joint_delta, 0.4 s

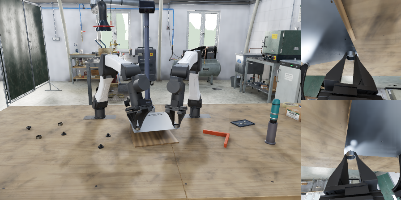R joints 30 35 64 60 89 -2, 466 -62 102, 31 20 -93, -54 84 -1, 25. L joints 25 26 78 61 90 2, 432 124 95, 24 -12 -96, 38 92 -2, 25. Camera 1451 -45 502, -96 4 -27, 4 100 0

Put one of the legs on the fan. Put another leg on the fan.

R500500512491500499498 L500500503496500503498
